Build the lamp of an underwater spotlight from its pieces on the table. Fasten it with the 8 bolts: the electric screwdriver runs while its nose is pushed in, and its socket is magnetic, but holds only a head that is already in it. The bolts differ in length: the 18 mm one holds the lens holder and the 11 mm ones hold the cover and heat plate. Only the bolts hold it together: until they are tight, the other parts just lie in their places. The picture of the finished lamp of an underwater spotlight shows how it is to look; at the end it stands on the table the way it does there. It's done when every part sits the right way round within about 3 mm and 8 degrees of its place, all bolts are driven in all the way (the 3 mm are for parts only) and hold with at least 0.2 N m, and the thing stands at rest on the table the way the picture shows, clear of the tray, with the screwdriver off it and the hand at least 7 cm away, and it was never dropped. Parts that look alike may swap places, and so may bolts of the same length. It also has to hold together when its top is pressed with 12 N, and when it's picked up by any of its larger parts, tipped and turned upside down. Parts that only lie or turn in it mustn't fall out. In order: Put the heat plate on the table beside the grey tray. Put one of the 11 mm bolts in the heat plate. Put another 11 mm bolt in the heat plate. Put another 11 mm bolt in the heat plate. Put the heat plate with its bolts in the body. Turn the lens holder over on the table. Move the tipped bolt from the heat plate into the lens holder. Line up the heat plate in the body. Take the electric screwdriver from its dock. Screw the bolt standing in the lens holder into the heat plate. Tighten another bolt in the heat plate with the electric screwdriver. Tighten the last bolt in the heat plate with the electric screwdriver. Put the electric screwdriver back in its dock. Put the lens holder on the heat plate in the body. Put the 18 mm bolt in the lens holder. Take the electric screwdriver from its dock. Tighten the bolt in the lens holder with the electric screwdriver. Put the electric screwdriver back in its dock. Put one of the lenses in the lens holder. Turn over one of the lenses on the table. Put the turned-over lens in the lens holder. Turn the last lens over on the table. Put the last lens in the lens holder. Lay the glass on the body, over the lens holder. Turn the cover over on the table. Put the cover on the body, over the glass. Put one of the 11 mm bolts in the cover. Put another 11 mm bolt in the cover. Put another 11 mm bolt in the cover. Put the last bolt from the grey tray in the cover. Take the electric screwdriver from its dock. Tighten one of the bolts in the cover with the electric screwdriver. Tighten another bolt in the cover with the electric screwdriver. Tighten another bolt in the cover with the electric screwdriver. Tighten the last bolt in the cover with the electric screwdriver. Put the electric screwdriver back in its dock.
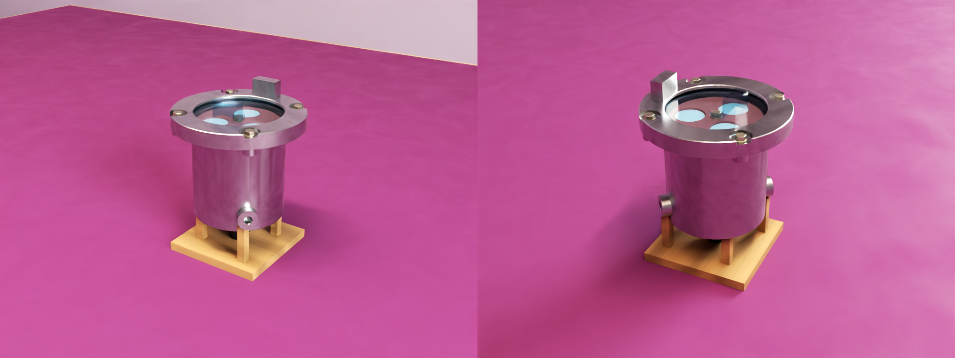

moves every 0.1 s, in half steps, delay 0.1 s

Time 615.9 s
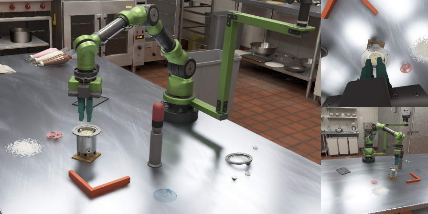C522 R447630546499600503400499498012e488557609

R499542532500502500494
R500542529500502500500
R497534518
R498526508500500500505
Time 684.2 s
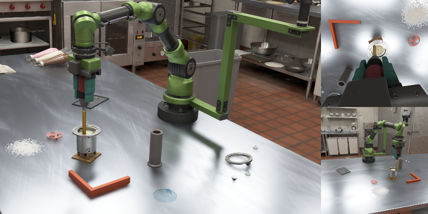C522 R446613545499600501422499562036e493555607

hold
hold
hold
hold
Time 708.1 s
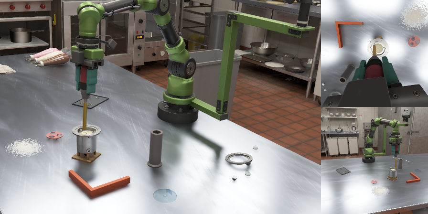C522 R447608549498599490422504562036e496548615

R524502511511500498500
R529506527515500497500
R521512525513500499500
R510514512
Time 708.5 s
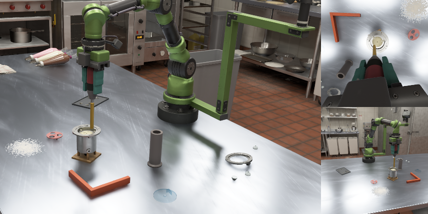C522 R452609553499600499422500562036e498547615

R503514505
R502508503
R501506502
R500506500
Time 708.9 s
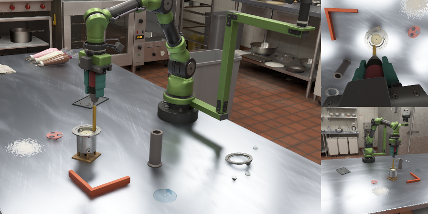C522 R453612554499600500422499562036e499546616

R500510500
R501514502
R501514502
R501516502
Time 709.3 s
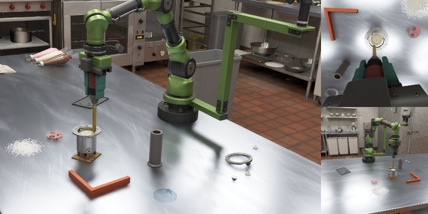C522 R453613554499600500422499562036e499546616

R501516502
R501516502
hold
hold
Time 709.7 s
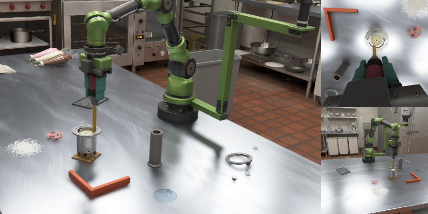C522 R453614554499600500422499562036e499546616

hold
hold
hold
hold
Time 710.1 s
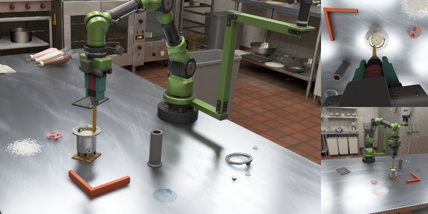C522 R453614554499600499422499562036e499546616

hold
R501512502
R501514502
R501514502
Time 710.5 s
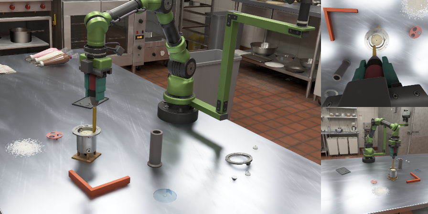C522 R453615554498600499422499562036e499546616

R501516502
R501518502
R501520502
R501522502
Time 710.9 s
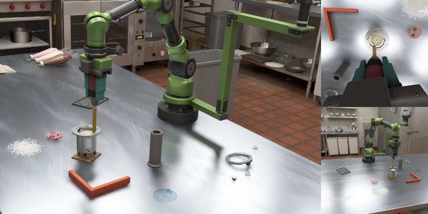C522 R453615554499600499422499562036e499546616

hold
R502522503
R502522503
hold
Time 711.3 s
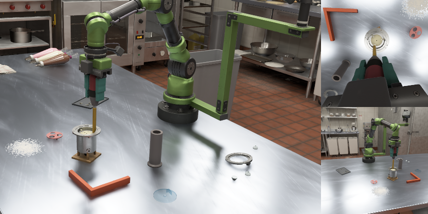C522 R453615554498600499422499562036e499546616

R502524503
hold
R502524503
hold
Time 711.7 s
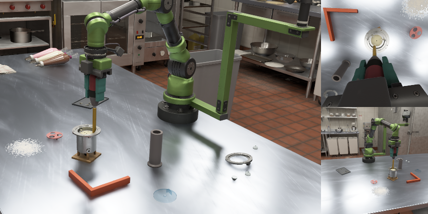C522 R453615554498600499421500562036e499546616

R502524503
R502524503
hold
R502524503
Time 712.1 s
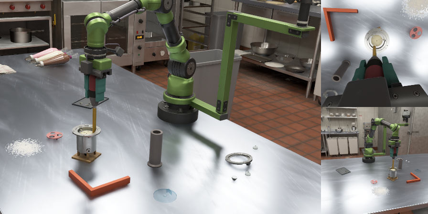C522 R453615554499600499421500562036e499546616

hold
R502524503
hold
hold
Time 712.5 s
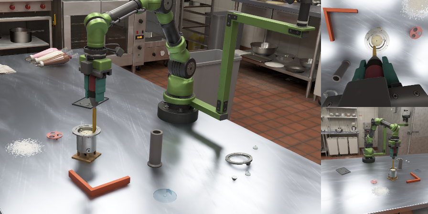C522 R453616554499600499421500562036e499546616

hold
hold
hold
hold
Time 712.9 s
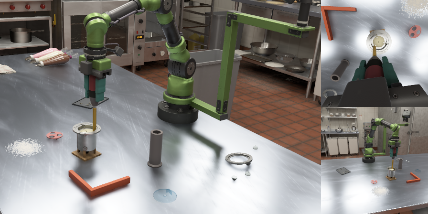C522 R453615555499600501422499562036e499546616

hold
hold
hold
hold
hold
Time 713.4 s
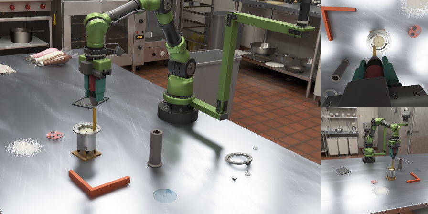C522 R453615555499600501422499562036e499546616

hold
hold
hold
hold
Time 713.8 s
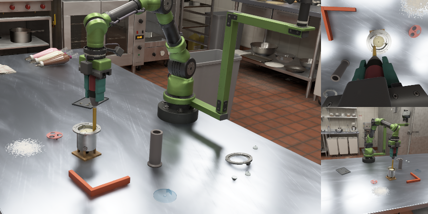C522 R453615555499600501422499562036e499546616

hold
hold
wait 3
R499520498501500497500
R496516498501500494500
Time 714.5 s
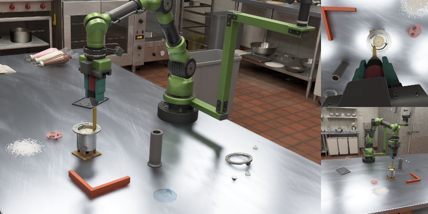C522 R453616555499600501422499562036e499546616

R493510497502500492500
R492506495502500489500
R490500495502500489500
R491494497502500492500
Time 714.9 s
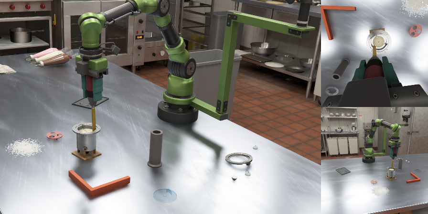C522 R451615554504600503422501562036e496549613

R493484497501500494500
R496472498
R497466499
R498472501
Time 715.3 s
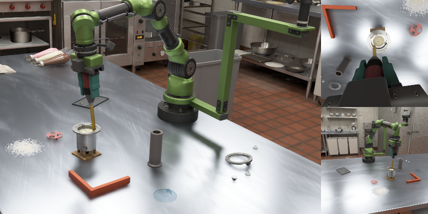C522 R449611554509600504422504562036e493552611

R500484500
hold
R500498500
hold
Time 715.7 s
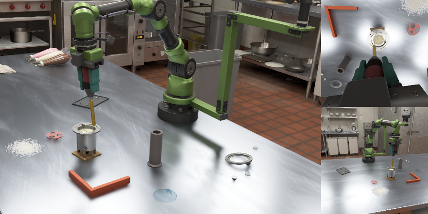C522 R449608554509600504422504562036e493552611

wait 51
R500498504
R500500514498500501500
R492502524497502507500
R475506528494504513500
R469508525494504513500
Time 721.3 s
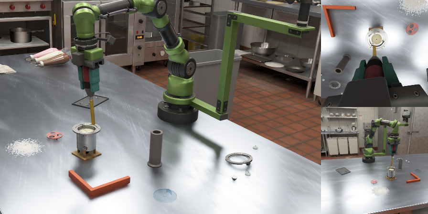C522 R448609556506600503422503563036e494549614

R478512517497502509500
R488514508499500506500
R495510503
R498508501
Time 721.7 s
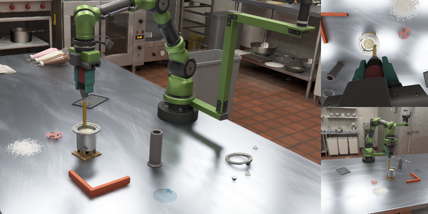C522 R443612560499600500423499564036e496547618

R498508501
R498512501
R498514501
R498518501
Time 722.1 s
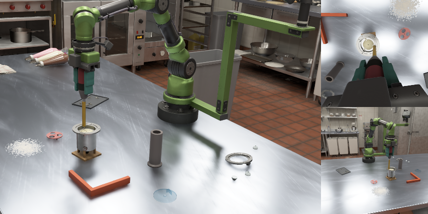C522 R443613560499600500423499564036e495547618

R500520500
R500522500
R499524498
hold
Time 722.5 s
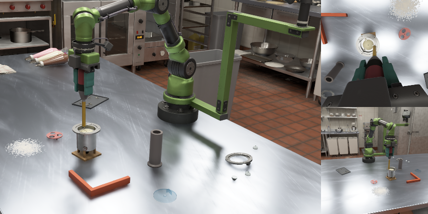C522 R443613560499600500423499564036e495547618

hold
hold
hold
hold
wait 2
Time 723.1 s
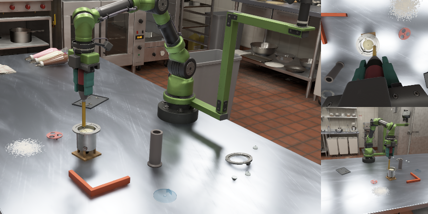C522 R443613560499600500423499564036e495547617

R500522500
hold
R500520500
hold
R501520502
R499520503
hold
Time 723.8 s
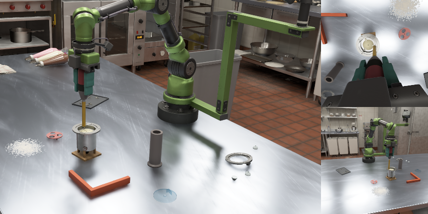C522 R443613560499600500423499564036e495547617

R498520501
R497520499
hold
R497520499
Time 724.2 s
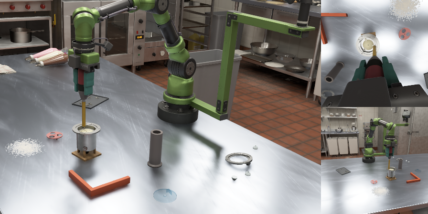C522 R443613560499600500423500564036e495547617

R499520498
hold
R501512502
hold
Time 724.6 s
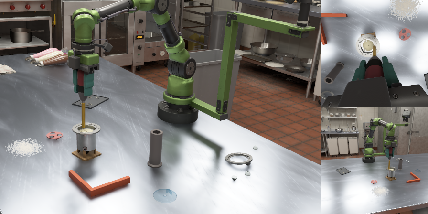C522 R443614560499600500423499564036e495547617

R499514503
R499516503
R498512501
hold
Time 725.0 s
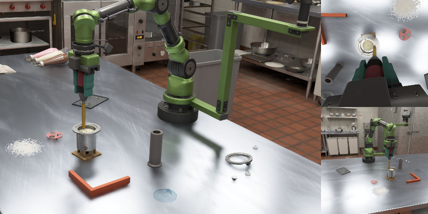C522 R443614560499600500423499564036e495547617

hold
hold
hold
hold
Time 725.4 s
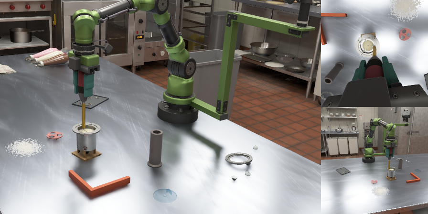C522 R443614560499600500423499564036e495547617

hold
R498512501
R500512500
R500514500
